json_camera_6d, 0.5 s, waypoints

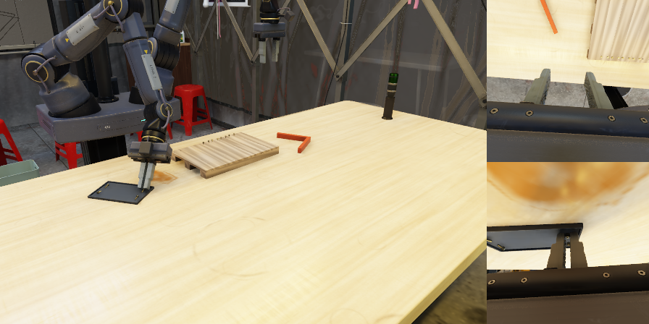R -276 64 1010, -11 94 -31, 99 6 -15, 6. L 91 -368 1292, 0 92 40, -77 25 -58, 48. Base. Camera 477, 0 -92 -40
{"right": {"position": [-0.276, 0.064, 1.010], "rotation": [0.121, 0.326, 0.938, 0.987, 0.063, -0.149], "gripper": 0.006}, "left": {"position": [0.091, -0.368, 1.292], "rotation": [0.633, 0.306, -0.711, -0.774, 0.252, -0.581], "gripper": 0.048}, "base": [0.000, 0.000, 0.000]}

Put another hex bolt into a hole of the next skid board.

{"right": {"position": [-0.265, 0.016, 1.015], "rotation": [0.153, 0.158, 0.976, 0.984, 0.067, -0.165], "gripper": 0.000}, "left": {"position": [0.091, -0.368, 1.292], "rotation": [0.633, 0.305, -0.711, -0.774, 0.253, -0.581], "gripper": 0.048}, "base": [0.000, 0.000, 0.000]}
